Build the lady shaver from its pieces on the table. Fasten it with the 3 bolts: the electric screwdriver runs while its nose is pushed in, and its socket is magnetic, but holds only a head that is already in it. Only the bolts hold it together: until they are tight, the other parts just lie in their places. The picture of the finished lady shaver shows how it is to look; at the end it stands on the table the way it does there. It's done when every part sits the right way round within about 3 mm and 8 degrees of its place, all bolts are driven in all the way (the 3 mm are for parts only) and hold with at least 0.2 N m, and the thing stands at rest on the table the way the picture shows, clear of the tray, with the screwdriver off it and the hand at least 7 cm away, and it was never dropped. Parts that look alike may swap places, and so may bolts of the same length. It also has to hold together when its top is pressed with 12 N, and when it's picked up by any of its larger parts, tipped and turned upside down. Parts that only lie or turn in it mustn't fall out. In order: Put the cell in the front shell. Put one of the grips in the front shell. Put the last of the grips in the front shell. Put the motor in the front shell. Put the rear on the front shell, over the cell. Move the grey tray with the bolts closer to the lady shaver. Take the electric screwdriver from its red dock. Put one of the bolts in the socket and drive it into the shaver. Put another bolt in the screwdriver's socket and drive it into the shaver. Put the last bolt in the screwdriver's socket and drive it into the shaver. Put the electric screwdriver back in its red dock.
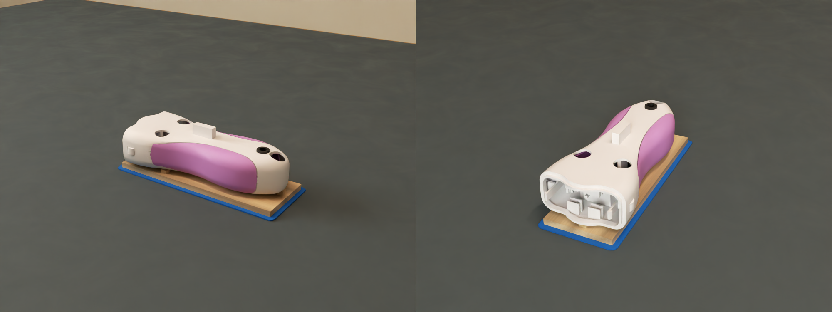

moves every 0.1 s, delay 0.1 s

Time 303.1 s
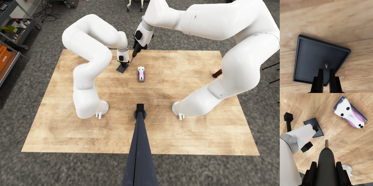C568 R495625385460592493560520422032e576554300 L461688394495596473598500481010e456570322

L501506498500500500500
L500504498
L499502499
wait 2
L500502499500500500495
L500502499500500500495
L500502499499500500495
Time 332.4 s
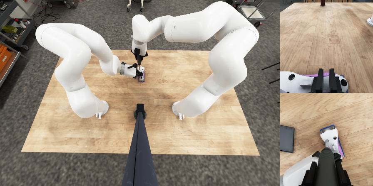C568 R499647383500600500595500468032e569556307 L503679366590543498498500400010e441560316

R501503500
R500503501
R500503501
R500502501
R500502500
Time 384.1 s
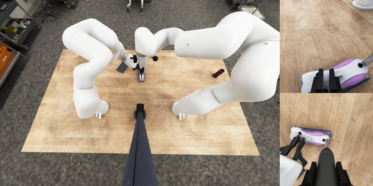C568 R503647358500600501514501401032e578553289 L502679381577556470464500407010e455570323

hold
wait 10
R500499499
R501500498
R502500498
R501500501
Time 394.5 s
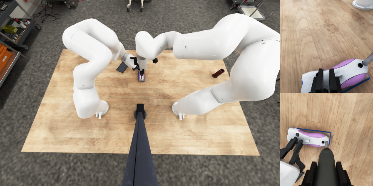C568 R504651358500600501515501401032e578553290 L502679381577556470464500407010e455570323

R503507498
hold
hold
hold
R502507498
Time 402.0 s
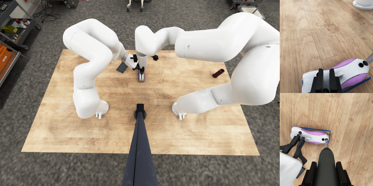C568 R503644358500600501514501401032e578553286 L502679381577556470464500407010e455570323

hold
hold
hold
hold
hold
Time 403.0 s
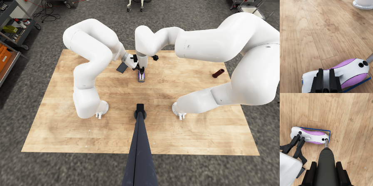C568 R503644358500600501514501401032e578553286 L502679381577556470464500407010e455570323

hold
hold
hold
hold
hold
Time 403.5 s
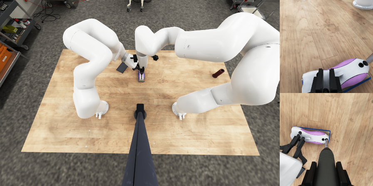C568 R503644358500600501514501401032e578553286 L502679381577556470464500407010e455570323

hold
hold
hold
hold
hold
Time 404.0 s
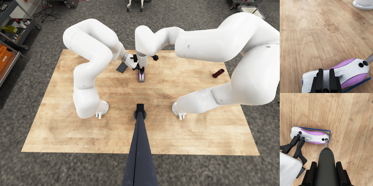C568 R503644358500600501514501401032e578553286 L502679381577556470464500407010e455570323

hold
R501493500 L500499498
R504486501 L496494500
R515482503500502500500 L490485503
R529484503499504500500 L484478507501500501530
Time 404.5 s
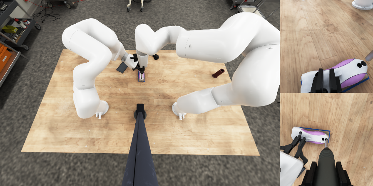C568 R505640358500600501514501401032e579553283 L501677381577556470464500407010e453568322

R540487504500505500500 L475474504502500505500
R547490503500505500500 L468473498503500509500
R553491504500506500500 L461474495505500513500
R553491505500506500500 L460479490505501516500
R554494504499506499500 L461485490506500517500
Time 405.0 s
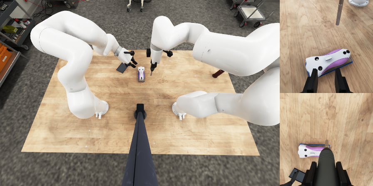C568 R529634360500600501504501400032e585556267 L485664381568569474464500407038e432556310

R555497505500506499500 L463489491506500516500
R553499505500506500500 L466490490505501514500
R553498504500506500500 L466488492504501512500e443503480
R551497503500506499500 L469489494504500510500
R550496503500506499500 L474491495503500507500
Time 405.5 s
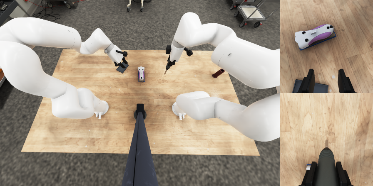C568 R559633362500600501493501400032e586560258 L465657376549585482465500406040e400555298

R553496503500506500500e499503494 L481493496501501505500
R553498503500506500500 L487495498
R554497504500506499500 L493497498
R552496504500506499500
R552495505500506500500 L500500499
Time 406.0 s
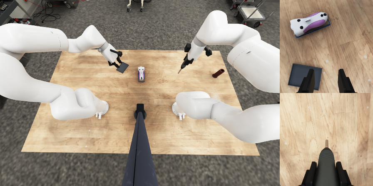C568 R588632363500600501481501402032e584561257 L457654374544588483464500407040e396556294

R553495505500506500500
R552494504500506499500
R552493504500506499500e503494515
R553493505500506499500
R551494507501506500500
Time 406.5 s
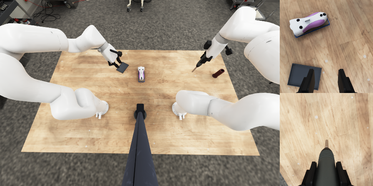C568 R618629365500600501470501405032e584557265 L457654374544588483464500407040e396556294

R550495507500506500500
R552495506500506500500
R551494505500506499500
R554494505500506499500
R553495506500506500500
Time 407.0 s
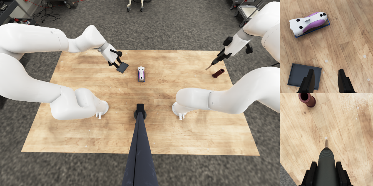C568 R646627369500600501459501409032e587553282 L457654374544588483464500407040e396556294

R552497505500506500500
R551498505501506499500
R550500504501506499500
R542505504500504499500
R532511504500503499500
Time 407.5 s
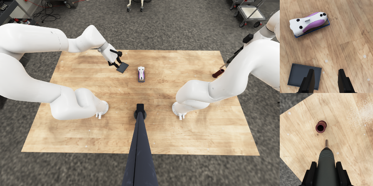C568 R674626371500600501450501414032e594555303 L457654374544588483464500407040e396556294

R519520503
R508528501501501500500
R501534500
R500536499
R499530499
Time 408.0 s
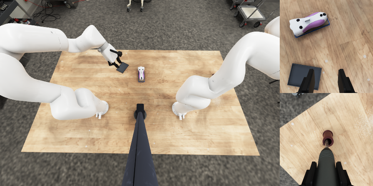C568 R682641372500600501448501415032e597557310 L457654374544588483464500407040e396556294

R499522499
R499516499
R500512500
R500505500
hold
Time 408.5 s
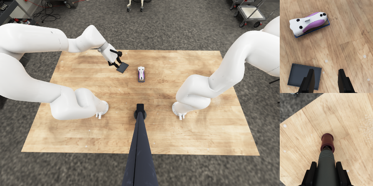C568 R682651371500600501448501415032e598558313 L457654374544588483464500407040e396556294

R500499500
hold
hold
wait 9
R498500500
R497502499
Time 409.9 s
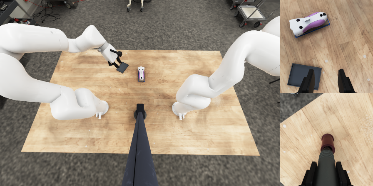C568 R682652371500600501448501415032e598557312 L457654374544588483464500407040e396556294

R497502499
R498502500
R499502501
R499503500
R500504499
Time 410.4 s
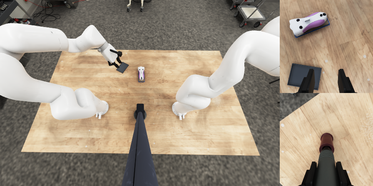C568 R681653371500600501448501415032e598557312 L457654374544588483464500407040e396556294

R500504499
R500504500
R500503501
hold
R500499500500500500500
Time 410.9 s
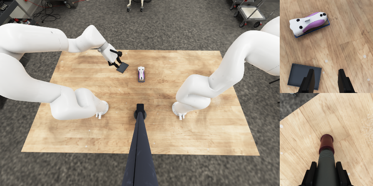C568 R681655371500600501448501415032e598558313 L457654374544588483464500407040e396556294

R499499500
hold
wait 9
R499500500500500501518
hold
hold
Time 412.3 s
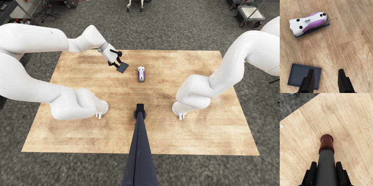C568 R681655371501600501448501415032e598558313 L457654374544588483464500407040e396556294

hold
hold
hold
hold
hold
R500495500
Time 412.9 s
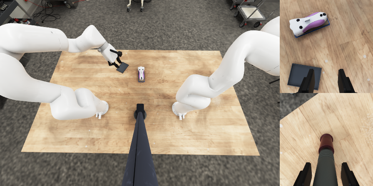C568 R681655371500600501448501415050e598558313 L457654374544588483464500407040e396556294

R499486500
R499477501
R500476500
R500478500
R500480500
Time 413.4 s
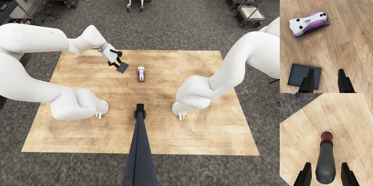C568 R680645371500600501447501415050e597556309 L457654374544588483464500407040e396556294

R500482501
R501485501
R500490500
hold
hold
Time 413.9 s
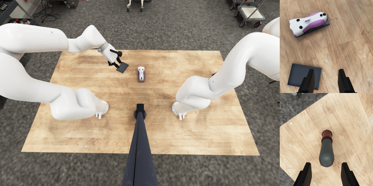C568 R681637371500600501448501415050e596556308 L457654374544588483464500407040e396556294

hold
hold
hold
hold
hold
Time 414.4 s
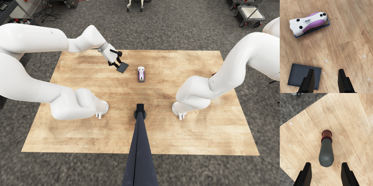C568 R681638371500600501448501415050e596556308 L457654374544588483464500407040e396556294

hold
hold
hold
hold
hold
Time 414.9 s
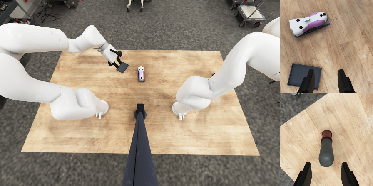C568 R681638371500600501448501415050e596556308 L457654374544588483464500407040e396556294

done
